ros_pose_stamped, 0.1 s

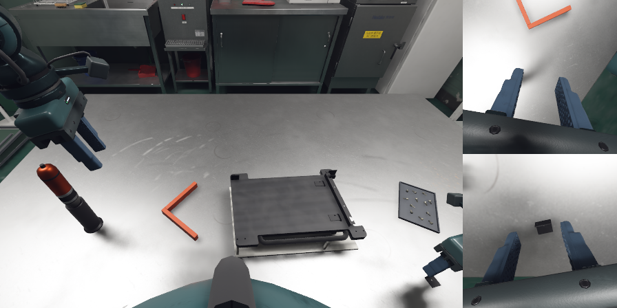R 288 -456 817, 0 -1 -100, 22 -98 1, 49. L 401 247 1048, 5 -16 -99, -96 -26 0, 40. Base. Head 0 44. Camera 111 0 1327, 72 0 -69, 0 -100 0
right_pose: {position: {x: 0.2883, y: -0.4563, z: 0.8170}, orientation: {x: 0.994, y: 0.111, z: 0.001, w: 0.004}}
right_gripper: {position: 0.0495}
left_pose: {position: {x: 0.4005, y: 0.2469, z: 1.0485}, orientation: {x: 0.792, y: -0.604, z: 0.069, w: 0.051}}
left_gripper: {position: 0.0398}
base: {forward: 0.0000, left: 0.0000, turn_left: 0.000}
head: {pan: 0.001, tilt: 0.767}

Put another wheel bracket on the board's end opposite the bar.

right_pose: {position: {x: 0.2893, y: -0.4567, z: 0.8125}, orientation: {x: 0.994, y: 0.111, z: 0.001, w: 0.005}}
right_gripper: {position: 0.0465}
left_pose: {position: {x: 0.4006, y: 0.2468, z: 1.0484}, orientation: {x: 0.792, y: -0.604, z: 0.069, w: 0.052}}
base: {forward: 0.0000, left: -0.0001, turn_left: 0.000}
